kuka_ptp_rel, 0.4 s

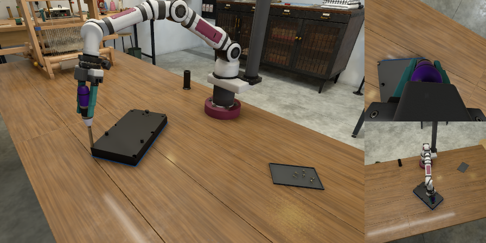R joints 11 51 54 -6 67 -57, 603 -76 180, 34 11 -94, 39 -92 3, 34. Camera 803 615 538, -57 -64 -52, -75 66 1

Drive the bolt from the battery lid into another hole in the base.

PTP_REL {A1 0.03, A2 5.28, A3 -10.77, A4 -4.12, A5 9.72, A6 -1.12}
GRIP(24.5)
